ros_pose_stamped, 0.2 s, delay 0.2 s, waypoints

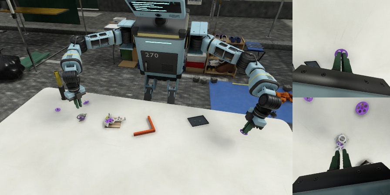R 540 -429 102, 0 0 -100, -87 49 0, 10. L 514 556 84, 3 -25 -97, 99 11 0, 5. Base. Camera 1318 199 818, -79 -19 -59, -23 97 -1
right_pose: {position: {x: 0.5404, y: -0.4286, z: 0.1024}, orientation: {x: -0.506, y: 0.863, z: 0.000, w: 0.001}}
right_gripper: {position: 0.0098}
left_pose: {position: {x: 0.5143, y: 0.5562, z: 0.0843}, orientation: {x: 0.661, y: 0.740, z: -0.083, w: 0.093}}
left_gripper: {position: 0.0050}
base: {forward: 0.0000, left: 0.0000, turn_left: 0.000}

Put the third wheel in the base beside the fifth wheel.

right_pose: {position: {x: 0.5406, y: -0.4285, z: 0.1024}, orientation: {x: -0.506, y: 0.863, z: 0.000, w: 0.001}}
right_gripper: {position: 0.0099}
left_pose: {position: {x: 0.5148, y: 0.5559, z: 0.0839}, orientation: {x: 0.661, y: 0.740, z: -0.083, w: 0.093}}
left_gripper: {position: 0.0000}
base: {forward: 0.0000, left: -0.0023, turn_left: 0.000}
